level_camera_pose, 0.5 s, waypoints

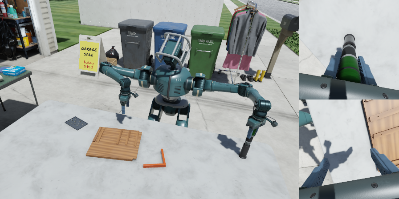R -139 789 1194, 0 100 -1, -20 -1 -98, 90. L 638 751 901, 0 100 0, -87 0 -50, 35. Base. Camera 930, 2 51 86, 100 -4 0
R465697548500600499480499402090 L660688475500600500413500450035 B500500500

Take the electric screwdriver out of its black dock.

R466710545500600500445500416090 L659672475500600500413500451000
